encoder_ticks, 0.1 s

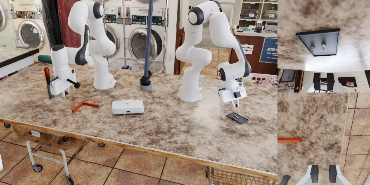R joints 1 12 3 124 -1 44 -84, 620 -321 201, 0 0 -100, 100 -2 0, 17. L joints 14 13 -68 161 142 27 33, 232 670 79, 42 39 -82, -67 74 1, 9. Camera 1659 476 808, -85 -28 -44, -31 95 0
2055,2184,2087,3457,2036,2551,1095,17,2212,2201,1270,3876,3666,2351,2424,9

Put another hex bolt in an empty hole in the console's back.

2055,2184,2087,3457,2036,2552,1095,17,2164,2278,1333,3881,3673,2429,2461,10
